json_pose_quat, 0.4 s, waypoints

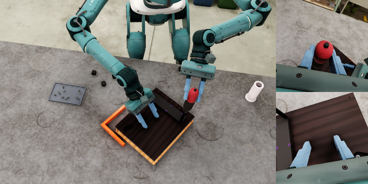R 649 -137 826, 48 39 -79, 63 -77 0, 56. L 667 0 1003, 80 -27 -54, -27 -96 9, 33. Base. Camera 1154 -239 1830, -54 6 -84, 10 100 0
{"right": {"position": [0.649, -0.137, 0.826], "rotation": [0.110, -0.890, -0.318, -0.308], "gripper": 0.056}, "left": {"position": [0.667, 0.000, 1.003], "rotation": [0.103, 0.871, -0.099, 0.470], "gripper": 0.033}, "base": [0.000, 0.000, 0.000]}

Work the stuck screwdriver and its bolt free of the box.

{"right": {"position": [0.650, -0.138, 0.809], "rotation": [0.106, -0.894, -0.318, -0.297]}, "left": {"position": [0.670, -0.003, 1.001], "rotation": [0.091, 0.876, -0.104, 0.463], "gripper": 0.010}}
